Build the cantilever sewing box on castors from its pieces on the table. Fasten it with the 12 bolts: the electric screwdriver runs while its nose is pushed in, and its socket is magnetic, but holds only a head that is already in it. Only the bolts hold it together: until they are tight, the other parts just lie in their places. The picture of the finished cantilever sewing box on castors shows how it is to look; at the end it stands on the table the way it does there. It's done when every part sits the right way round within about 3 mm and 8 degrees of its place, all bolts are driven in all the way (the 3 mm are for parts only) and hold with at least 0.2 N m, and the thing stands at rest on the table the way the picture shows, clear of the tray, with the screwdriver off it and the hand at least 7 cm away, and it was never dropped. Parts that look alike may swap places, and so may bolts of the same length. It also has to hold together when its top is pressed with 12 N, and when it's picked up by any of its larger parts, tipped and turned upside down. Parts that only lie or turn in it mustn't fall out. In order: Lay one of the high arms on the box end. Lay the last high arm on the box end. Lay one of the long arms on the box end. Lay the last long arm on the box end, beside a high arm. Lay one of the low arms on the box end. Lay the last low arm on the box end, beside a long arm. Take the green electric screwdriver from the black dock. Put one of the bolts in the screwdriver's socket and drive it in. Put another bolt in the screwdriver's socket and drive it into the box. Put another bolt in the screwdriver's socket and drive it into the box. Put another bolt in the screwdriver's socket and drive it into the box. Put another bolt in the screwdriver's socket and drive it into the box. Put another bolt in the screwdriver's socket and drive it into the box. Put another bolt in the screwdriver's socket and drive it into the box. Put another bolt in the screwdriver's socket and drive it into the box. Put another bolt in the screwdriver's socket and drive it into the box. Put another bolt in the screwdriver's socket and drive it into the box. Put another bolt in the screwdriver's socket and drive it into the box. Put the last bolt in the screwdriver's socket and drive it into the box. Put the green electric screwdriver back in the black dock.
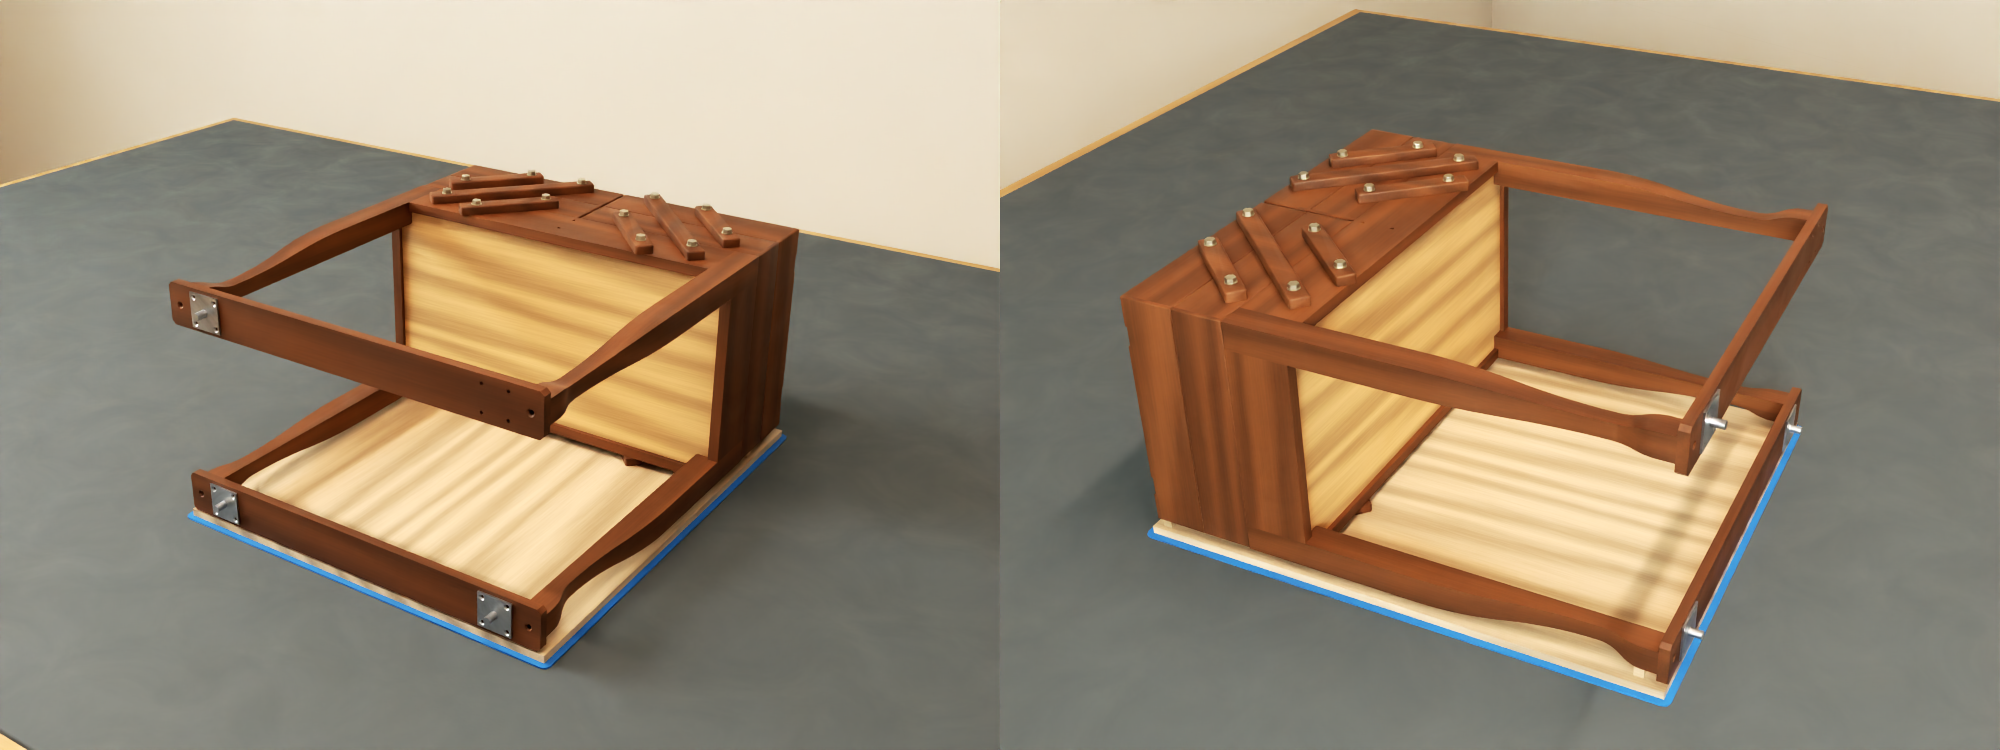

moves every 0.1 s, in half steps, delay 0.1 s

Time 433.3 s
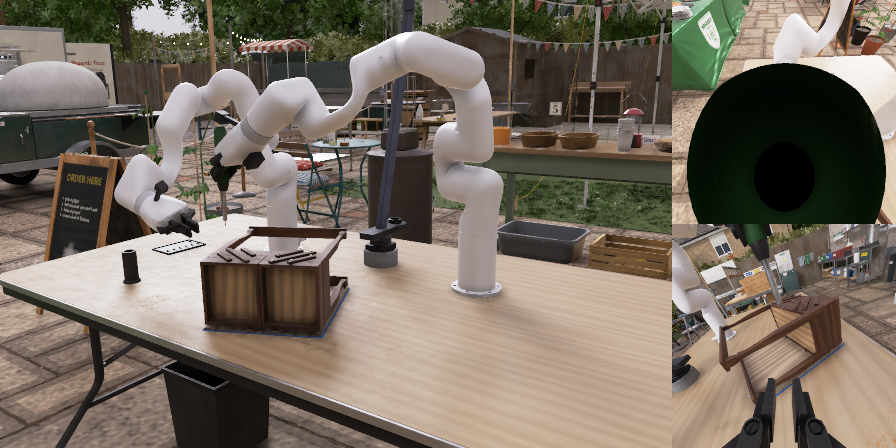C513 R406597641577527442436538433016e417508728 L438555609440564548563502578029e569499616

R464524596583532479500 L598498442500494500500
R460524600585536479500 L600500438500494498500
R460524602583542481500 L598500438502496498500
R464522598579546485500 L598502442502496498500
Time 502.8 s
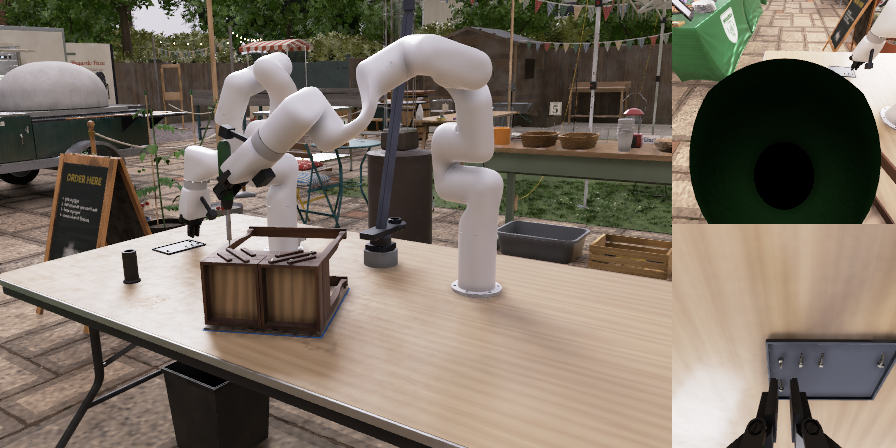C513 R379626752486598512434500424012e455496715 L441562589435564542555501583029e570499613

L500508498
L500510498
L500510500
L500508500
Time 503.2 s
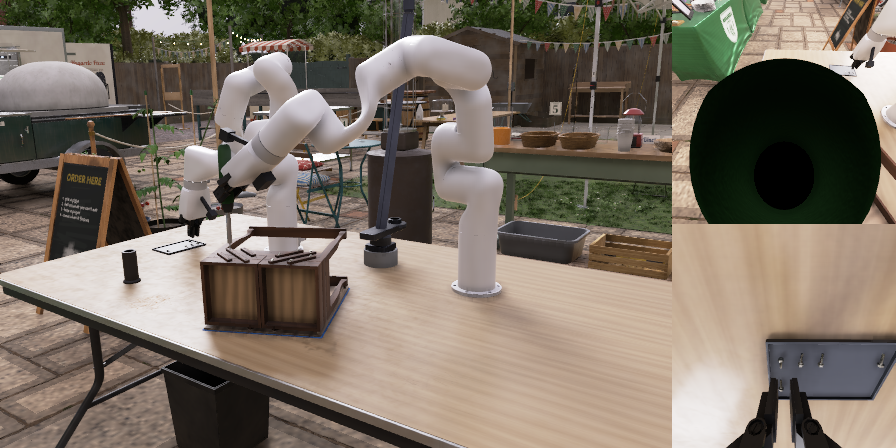C513 R379626752486598512434500424012e455496715 L441564589435564542555501583029e570500612

L500508502
L502512502
L502514502
hold
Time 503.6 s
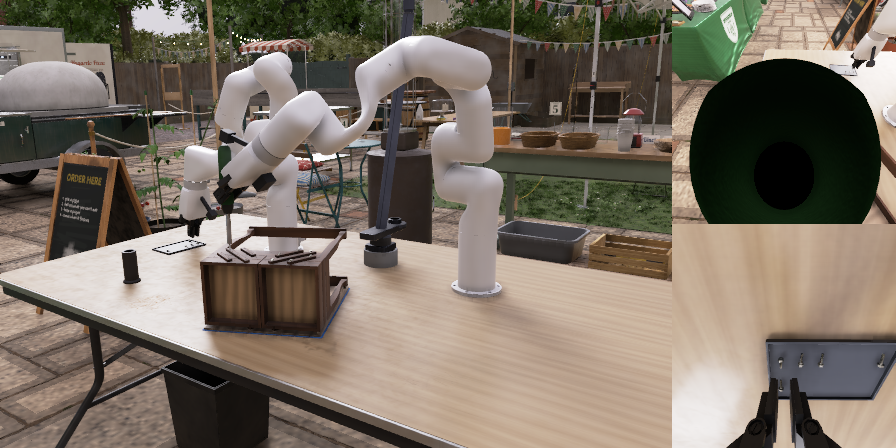C513 R379626752486598512434500424012e455496715 L441564589435563542555502583029e570500612

hold
hold
L500504500
L500504500
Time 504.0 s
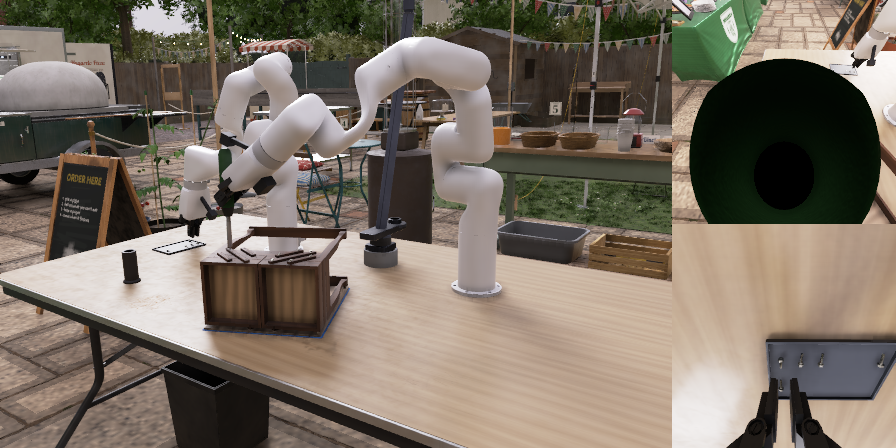C513 R379626752486598512434500424012e455496715 L442566589435563542555501583029e570500612

L502506500
L502508500
L502510500
hold
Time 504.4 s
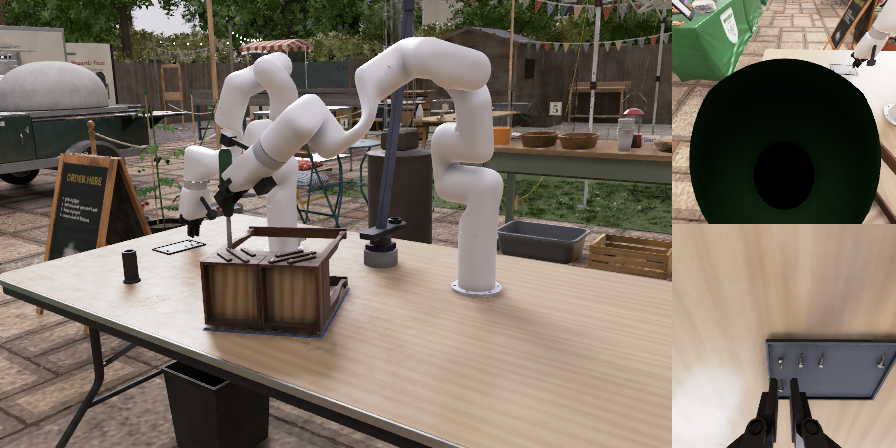C513 R379626752486598512434500424012e455496715 L442566589435563542555502583029e570500612

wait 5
L502510500
hold
hold
hold
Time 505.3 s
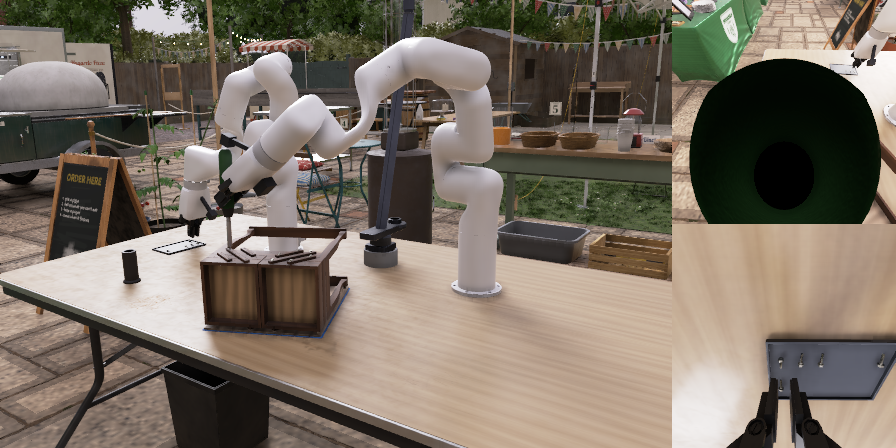C513 R379626752486598512434500424012e455496715 L442566589435563542555502583029e570500612

L500510500
hold
hold
L502510500
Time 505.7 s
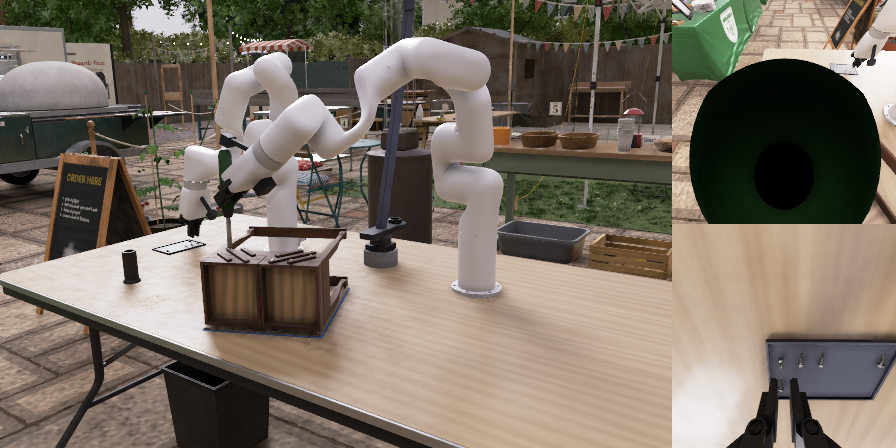C513 R379626752486598512434500424012e455496715 L441566589435563542555501583029e569500612

hold
L502510500
R500508502
R502518504
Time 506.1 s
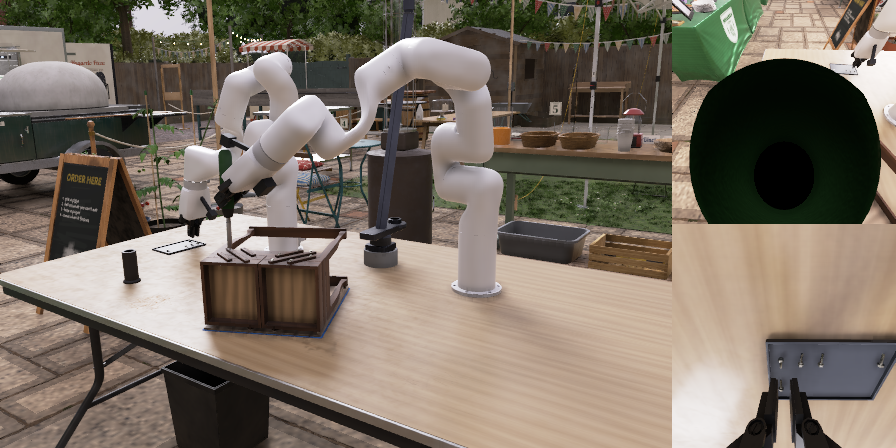C513 R379626752486598512435500424012e455496715 L442566589435563542555502583029e569500612

R502524504 L502512500
R500524502
R498518500
R498510500
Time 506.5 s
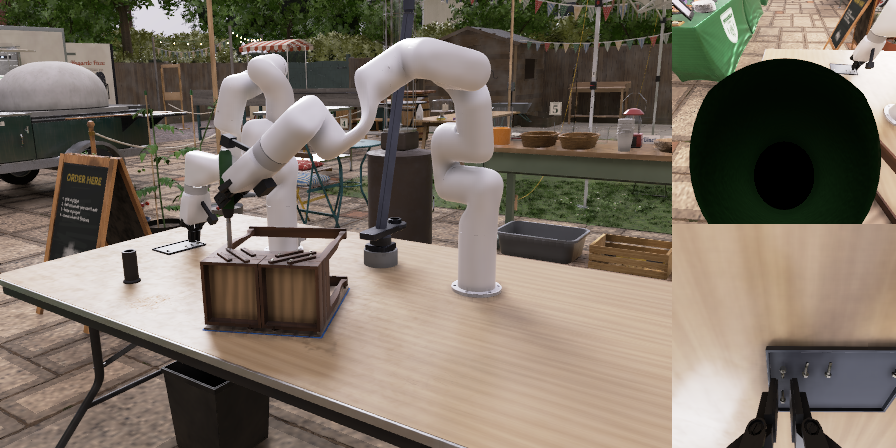C513 R379630753487598512434500424012e450496720 L442567589435563542555502583029e569500612

R498504500
hold
L500512500
R502500500500500500496
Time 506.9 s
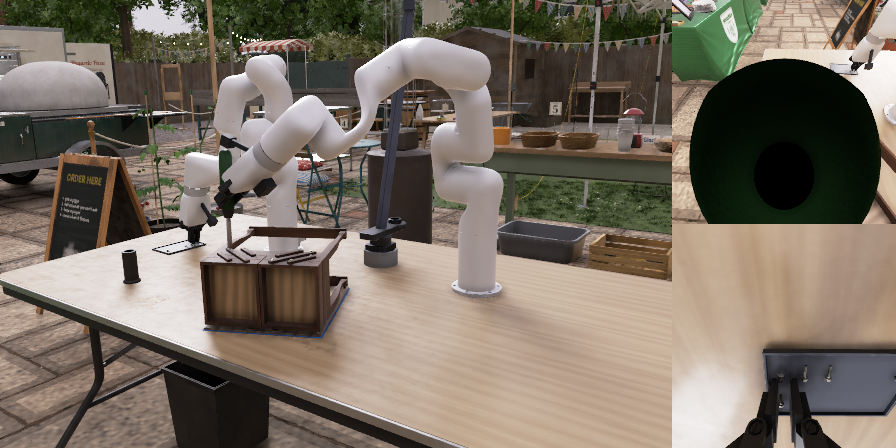C513 R379631753486598512435500424011e448496722 L442567589435563542555502583029e569500612

hold
L502510500
R502500500500500500504
R500500500
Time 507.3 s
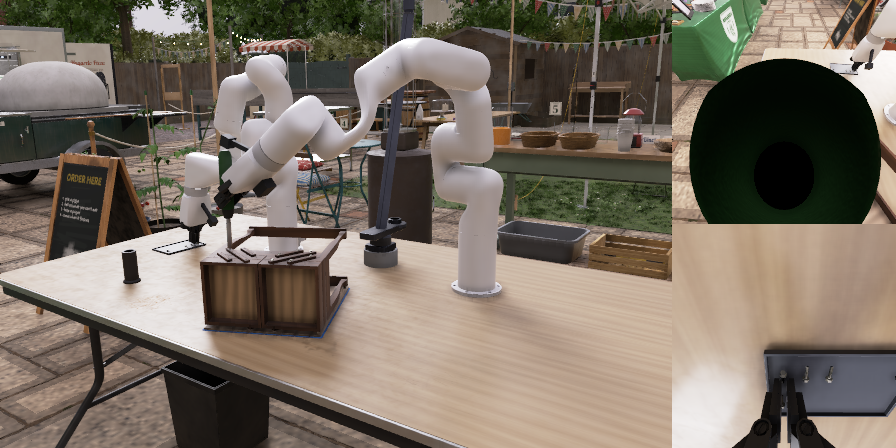C513 R379631753486598512434500424005e449496722 L441567589435563542555502583029e569500612

R500502498496500496500 L502512500
R500502494491500489500
R500502494487500485500
R502504494485500481500
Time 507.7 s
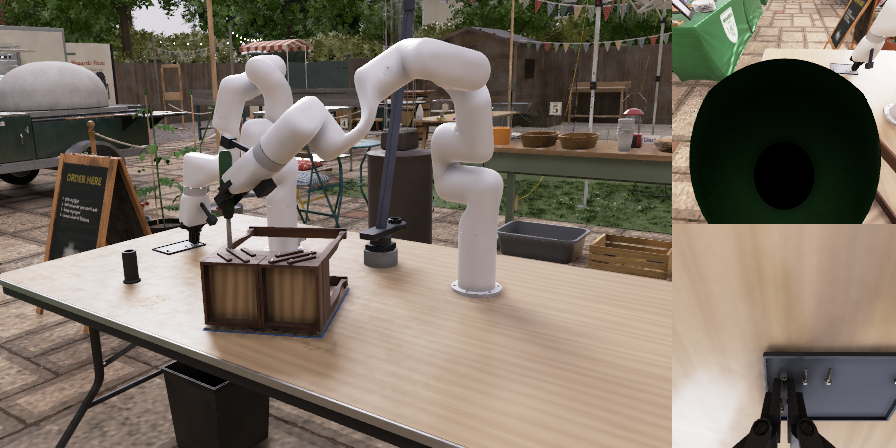C513 R379632752491599508435500424006e448496723 L442567589435563542555502583029e569500612

R502504498489500485500
R500502498
R504502498 L502512500
R504502496500500500495
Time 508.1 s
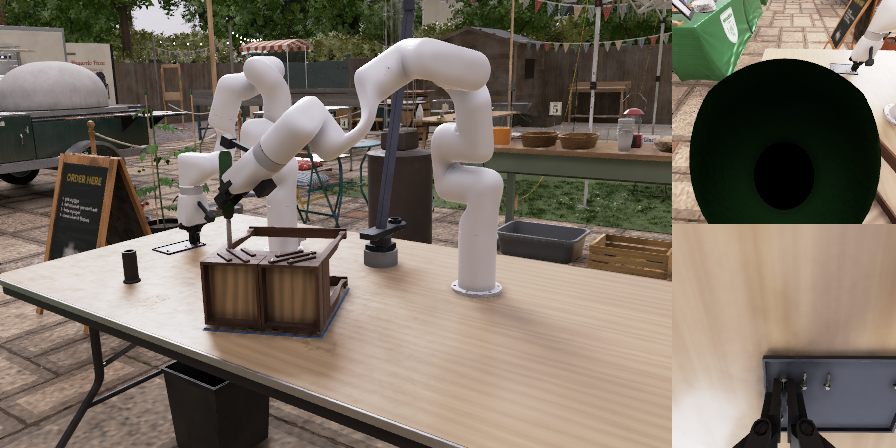C513 R380632752499600501435500424005e447496726 L442567589435563542555502583029e569500612

hold
R504498496
R502502498
R500502498 L502512500
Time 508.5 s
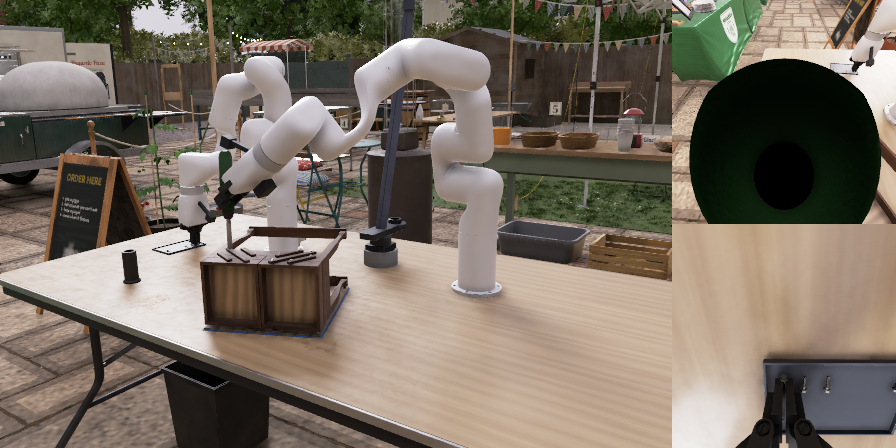C513 R381632751499600501435500424002e447496726 L442567589435563542555502583029e569500612

hold
hold
hold
hold
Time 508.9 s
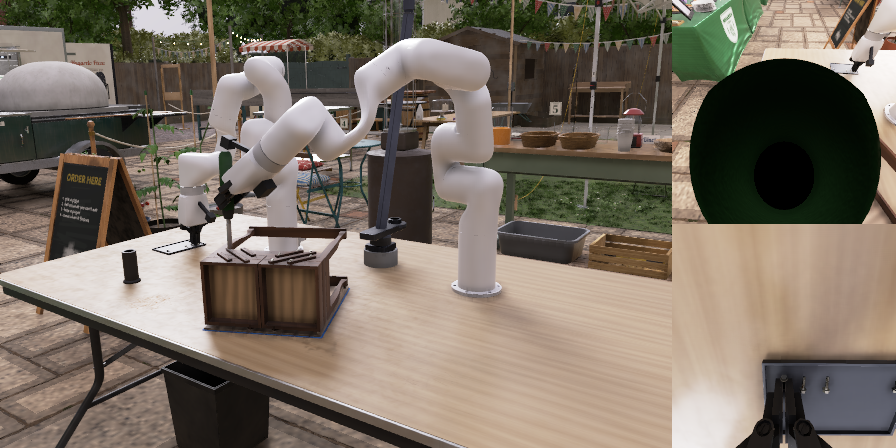C513 R381633751499600502435500424002e447496726 L442567589435563542555502583029e569500612

L500512500
hold
hold
hold
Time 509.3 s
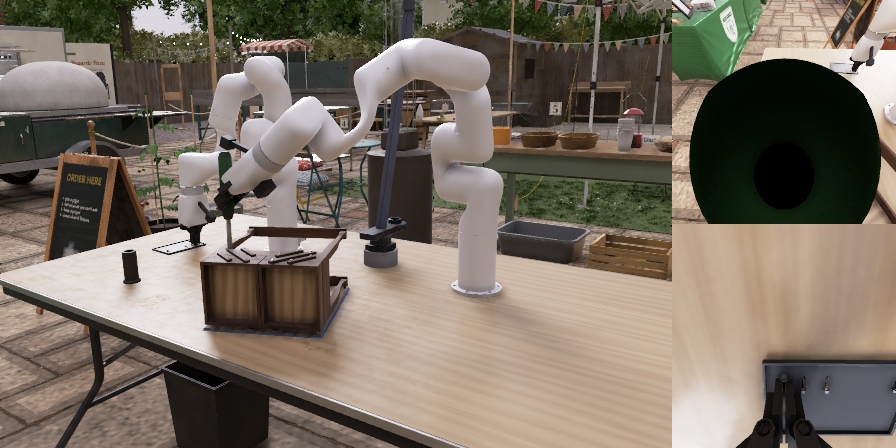C513 R381633751499600502435500424002e447496726 L441567589435563542555501583029e569500612

hold
L502512500
hold
hold
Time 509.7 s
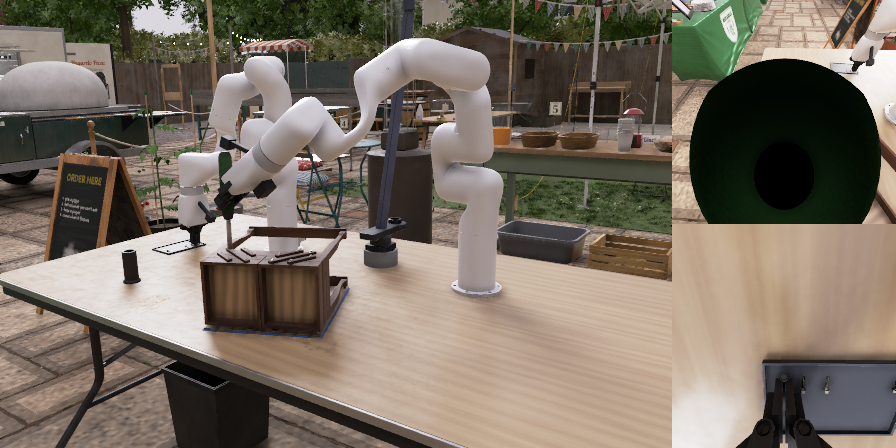C513 R381633751499600502435500424002e447496726 L441568589435563542555502583029e569500612

hold
hold
hold
hold
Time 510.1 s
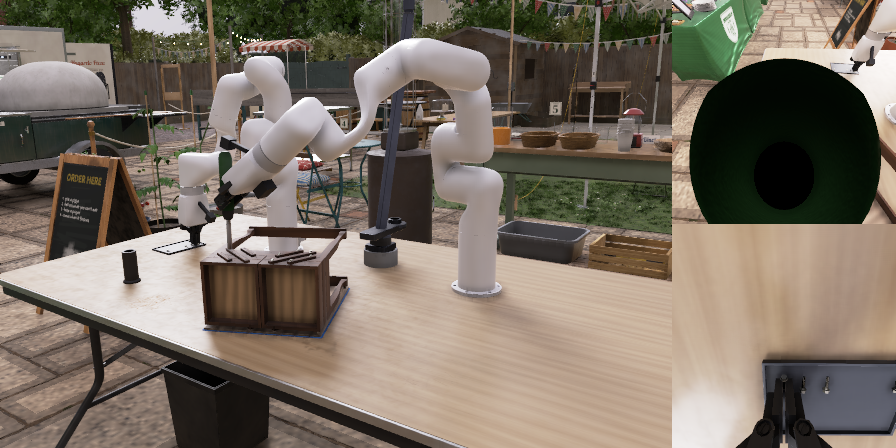C513 R381633751499600501435500424002e447496726 L441568589435563542555502583029e569500612

hold
hold
hold
hold
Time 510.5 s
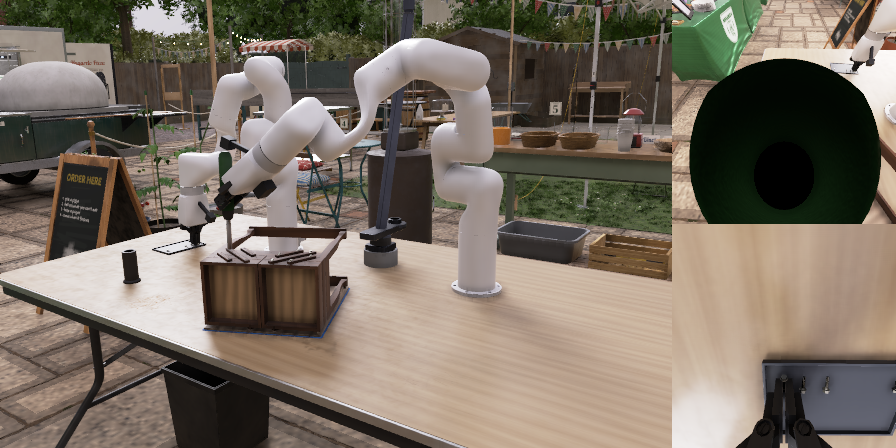C513 R381633751499600502435500424002e447496726 L441568589435563542555502583029e569500612

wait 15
R502500500 L502508500
R502490502 L502496500
R502474498 L502482502
R503454488498500496500 L500468504
R508450466493500490500 L493450514500502498500
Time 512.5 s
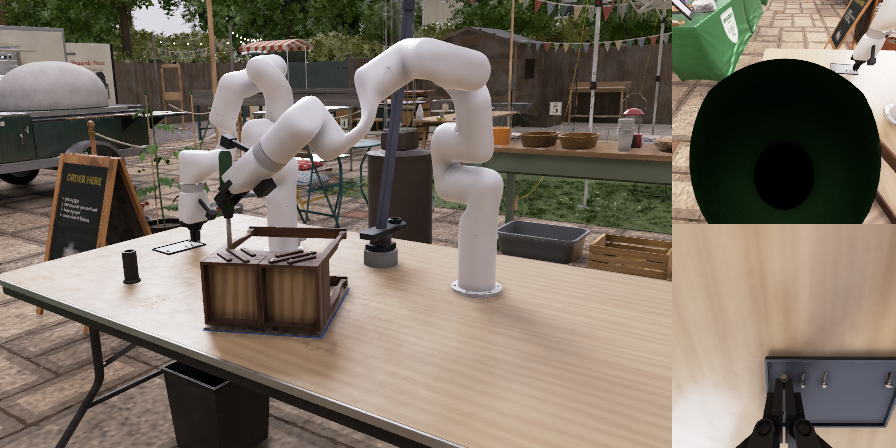C513 R381629750499600501435500424002e449496722 L442567589435563542555502583029e569500612

R514456439487500483500e535504448 L478446533500506498500
R521470415481498475500 L465466556500508498500
R524474401480498471500 L451474577500510500500
R524474397478498471500 L445468587500510502500
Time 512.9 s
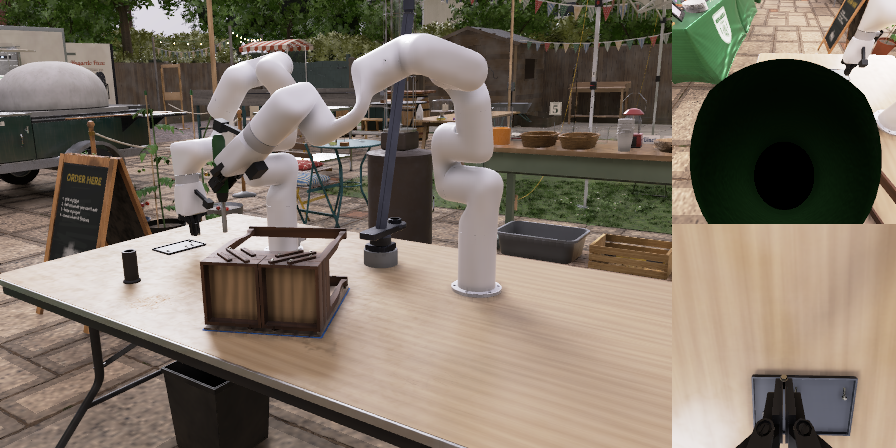C513 R385621737512599492435502424002e457496712 L436558597438564545559500581029e569500613

R524474391476498469500 L445468589500510502500
R526474391474498468500 L451476581500510502500
R527474389474498468500 L460484564500508502500
R528476391476498469500 L473498543
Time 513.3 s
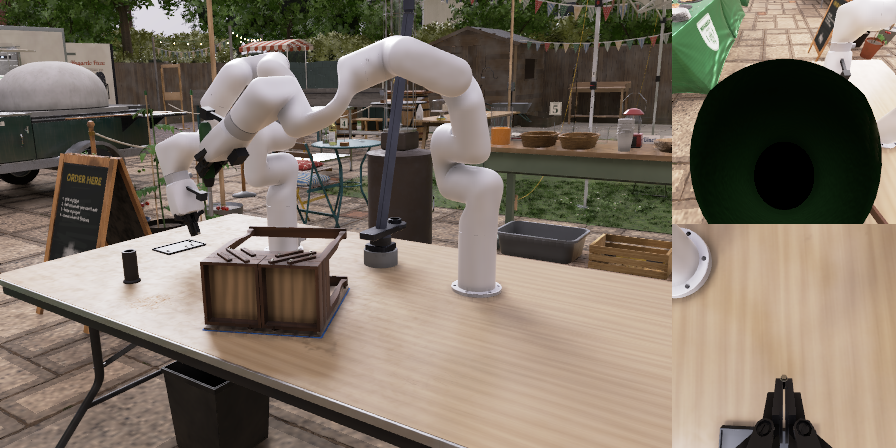C513 R390616715532592477437503423002e457496713 L425552615441564549565501576029e563502613

R528476393476500469500 L487512519500502502500
R528474391476500469500 L494518508
R526474395476498471500 L500512502
R526474393476498471500 L500502500
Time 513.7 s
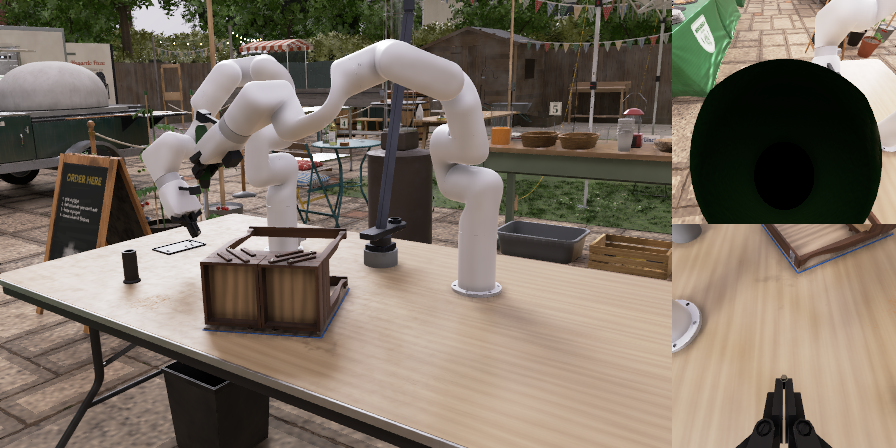C513 R395612696548581465438503422002e451496718 L423555619442564550566502575029e560503613

R526474393476500471500
R526474393476500471500e435514542
R527472389476500471500
R524470393476500471500
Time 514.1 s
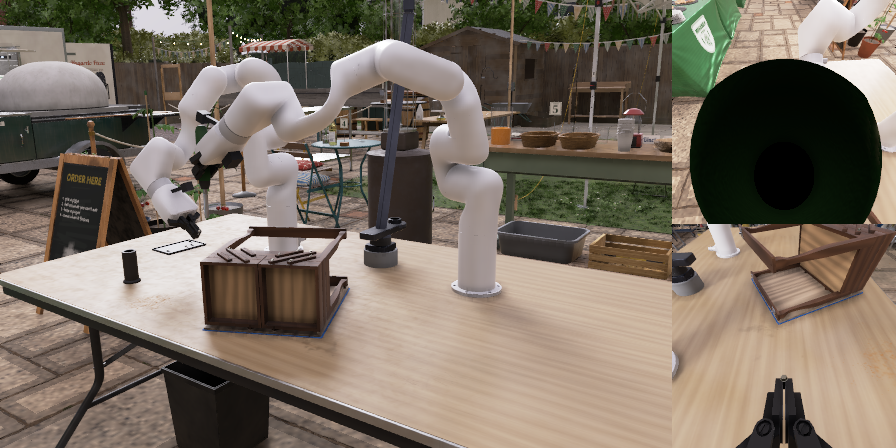C513 R401606671565560453439503420002e440498725 L423555619441564550566502575029e560503613

R526472393476500471500
R526472393476500471500
R524472393476500473500
R526472393476500473500
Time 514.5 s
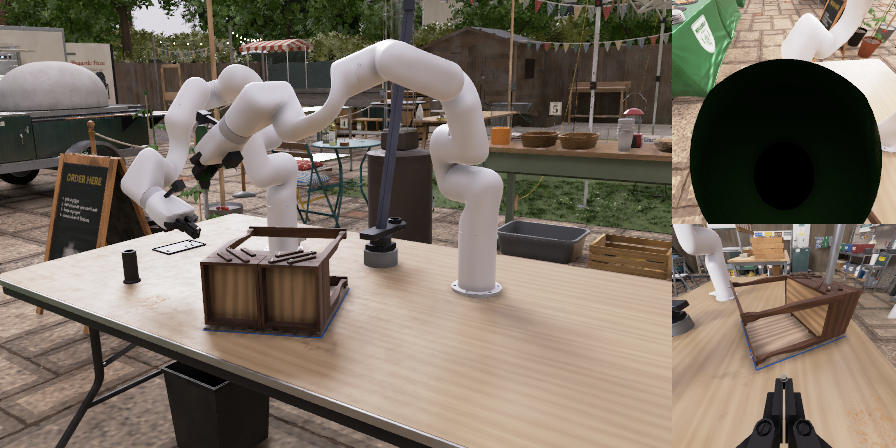C513 R406600648575537445441502420002e424504732 L423555619441564550566502575029e560503613

R530474400478502473500
R533476410481502477500
R538480428487502485500
R543484442
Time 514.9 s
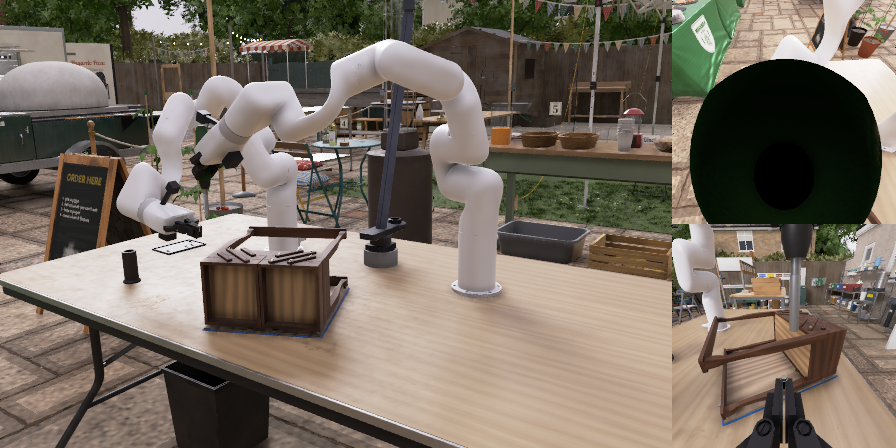C513 R412596631580516442441501419002e409514732 L423555619441564550566502575029e560503613

R536488462498502498500
R525494477
hold
hold
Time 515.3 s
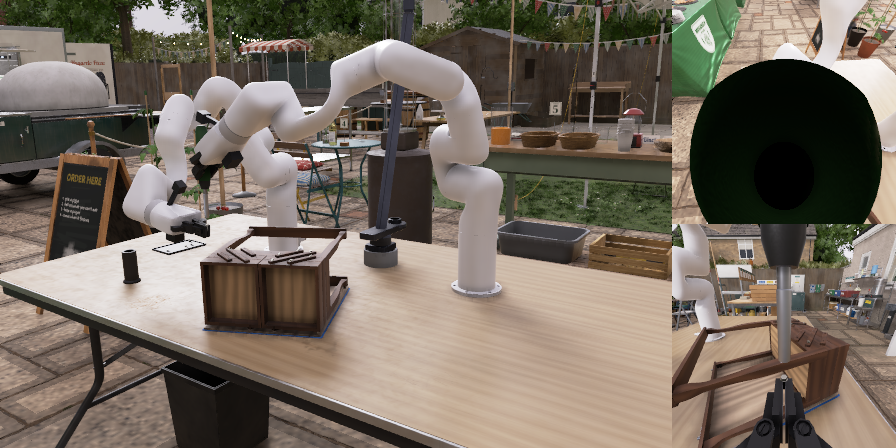C513 R420593621580512441441501420002e408515729 L423555619441564550566502575029e560503613

hold
hold
hold
R500500500
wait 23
L500500500
L500508502
L500516502
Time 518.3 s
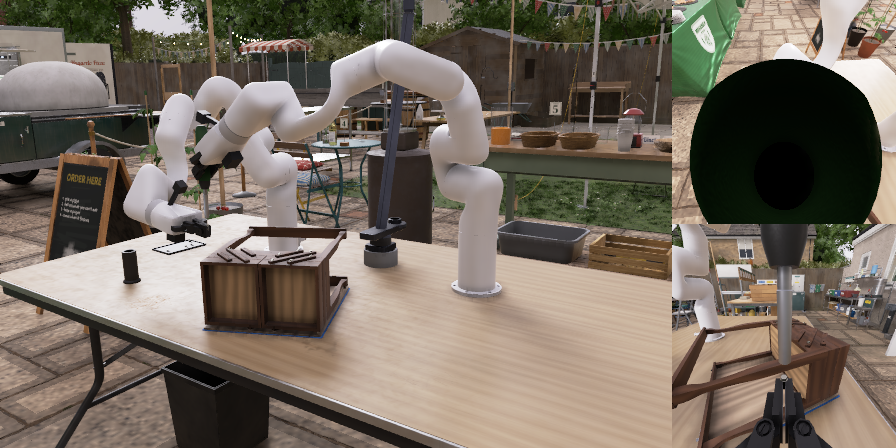C513 R420593621580512441441501420002e408515729 L423555619441564550566502575029e560503613

L500520502
R500498500 L500514500
L500510500
L500508500
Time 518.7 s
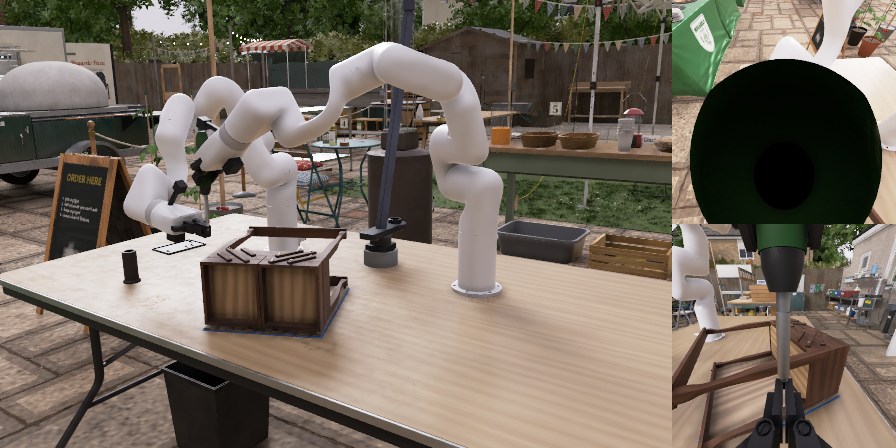C513 R420593621580512441441501420002e408515729 L423559619441564550566502575029e559504612

hold
hold
hold
hold
hold
R500498500
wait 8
L500506500
L500508500
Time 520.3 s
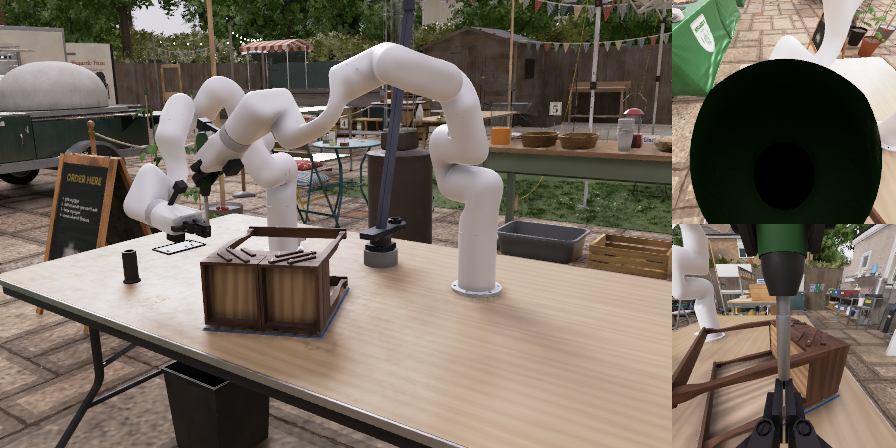C513 R420593621580512441441501420002e408515729 L423560619441563550566502575029e559504612

L500512502
L500514502500500498500
L500514502
L500512502
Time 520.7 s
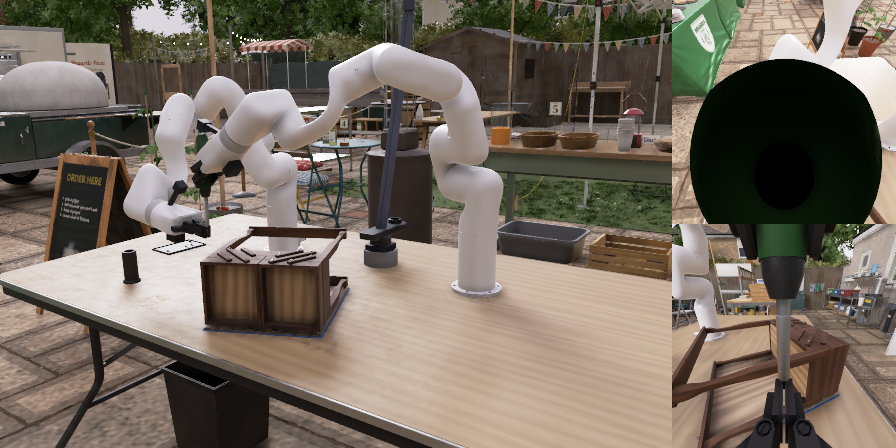C513 R420594621580512441440501420002e408515729 L423560619441563550566502575029e559504612

L500506502
L500496502
L500494502
hold
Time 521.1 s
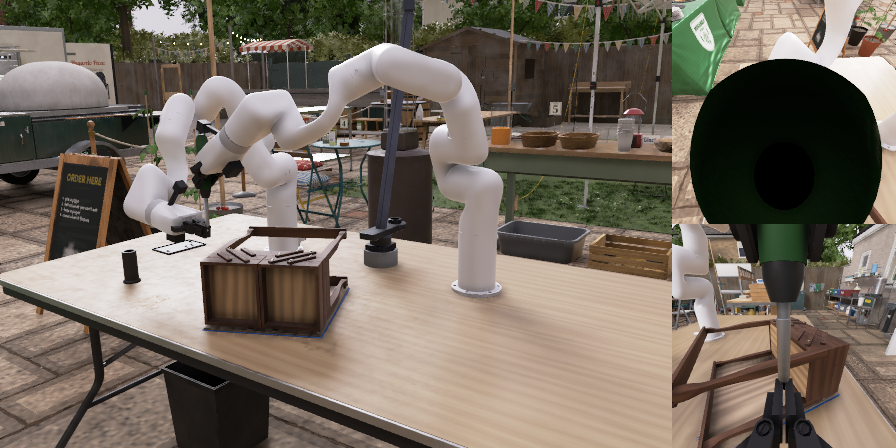C513 R420593621580512441440501420002e408515729 L423560619442564550566501575029e558504612

hold
hold
hold
hold
L500500502
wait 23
R500500500500500500514
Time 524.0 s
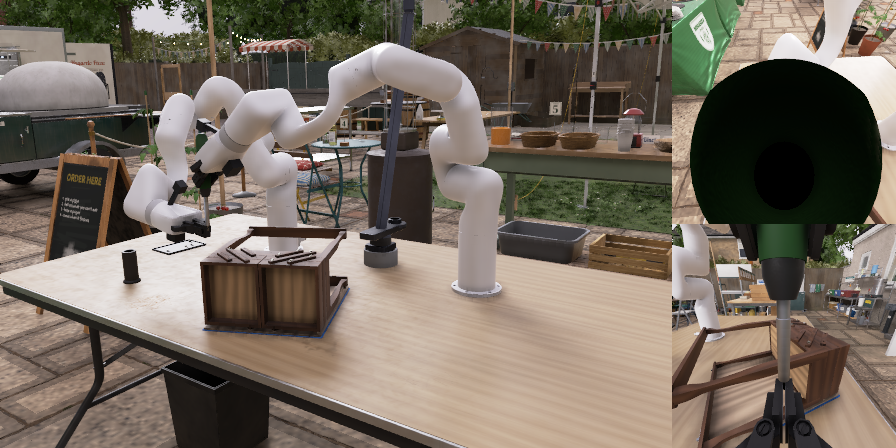C513 R420593621580512441441501420002e408515729 L423560619442564550566502575029e559504612

R500500500500500500507
hold
hold
L498496498
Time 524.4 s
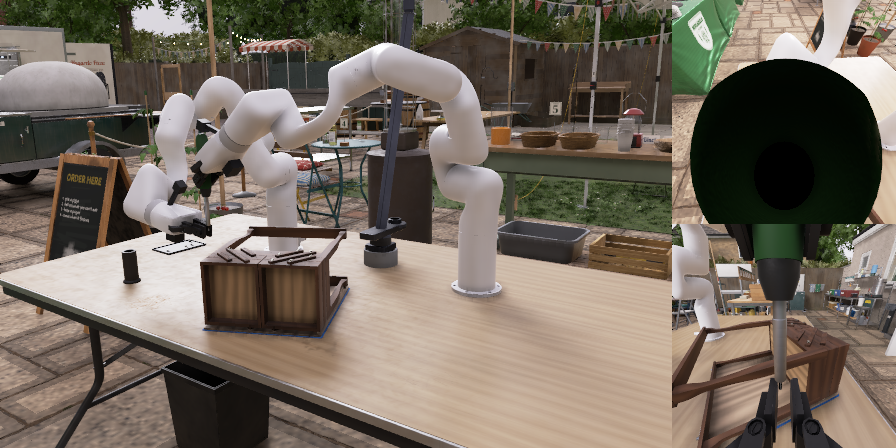C513 R420593621580512441441500420013e408515729 L423560620442564551566501575029e558504612

R492500506 L500488498
R479500515 L500476498
R460502534506502498500 L507468486
R449504551516502495503 L516470471500498500500
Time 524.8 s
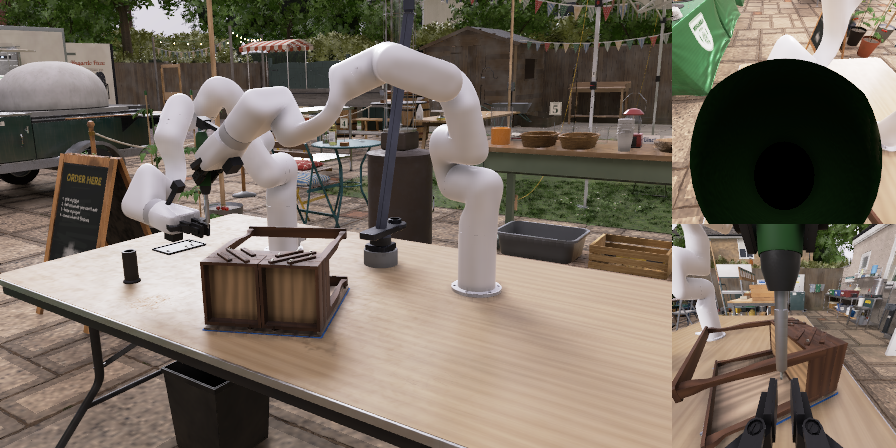C513 R417593623580512441440501420013e408515730 L423558620442564550566501575029e559504612

R450510569537506490500 L529484446502496500500
R461516582557510483500 L540494430502494500500
R469518590571516480495 L549500417500494500500
R468522596579522479500 L555500413500494500500
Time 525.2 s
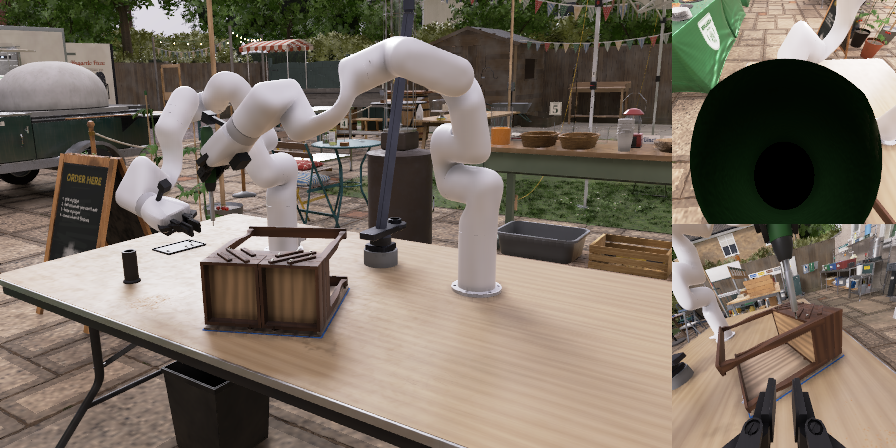C513 R408595639578523442437530428016e414510731 L429555608440564549563501577029e563502612

R472522597579526479500 L557502411500494500500
R472524601581532479500 L558500407500494500500
R474522599579536481500 L555500411500494500500
R474522595577538482500 L553502411500494500500
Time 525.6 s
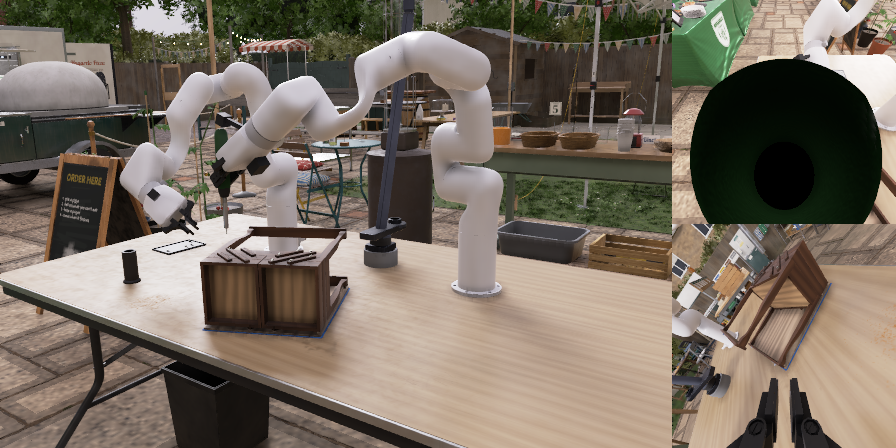C513 R402599657572542444434567465012e428502728 L440555592438563546560501580029e569500612

R470522596575544484500 L551502411500494500500
R470522596571548486500 L547504417500494500500
R468520598569552488500 L538512436
R470522600569556488500 L527524455500498498500
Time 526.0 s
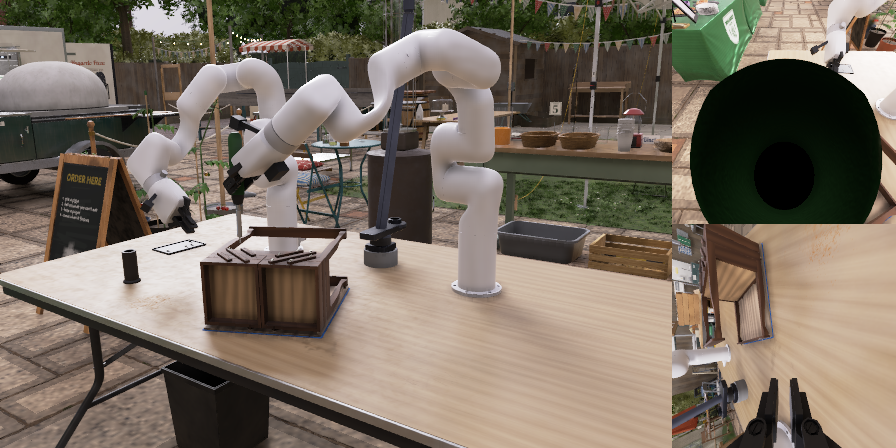C513 R396604680560564452444576532012e439498724 L451556572435563543556502583029e572499610

R470522600567560490500 L513530477
R472522595561560492500 L504524494
R468520598560566496500 L500512500
R470520596556566497500
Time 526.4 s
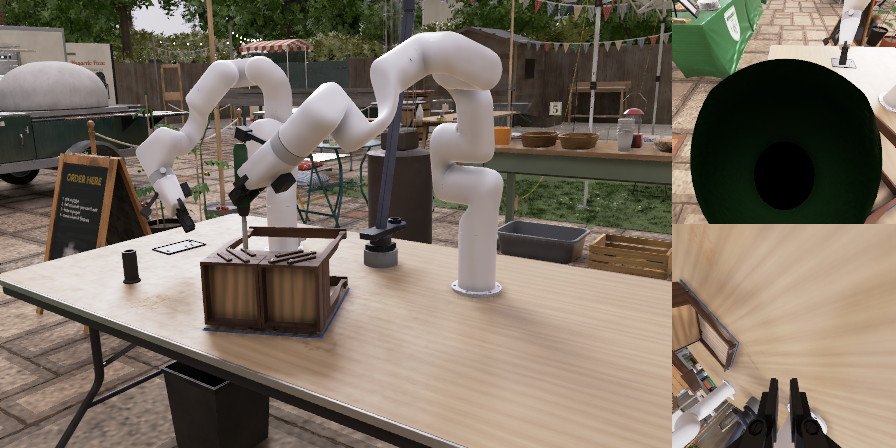C513 R390608700546580462476553582012e447496722 L454562567436564543556501583029e572500608

R470520598552570501500 L500498500
R472522599550574501500e519498483
R470522600546576505500
R473522593542572506500
